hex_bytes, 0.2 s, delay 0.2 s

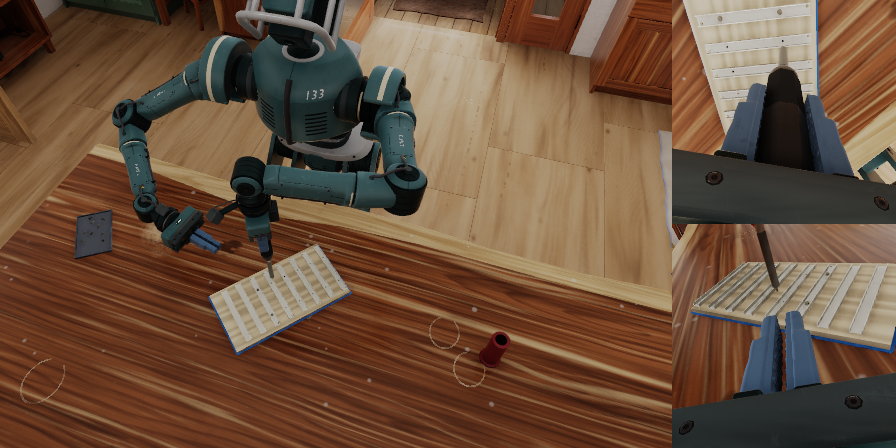R -313 991 685, 87 17 -47, -47 -1 -88, 5. L -172 878 624, 0 100 -1, -21 0 98, 28. Base. Camera 1072, -1 80 61, 100 1 0

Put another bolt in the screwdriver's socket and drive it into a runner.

800800800800800800EE38257F784D800800800FFF800800800
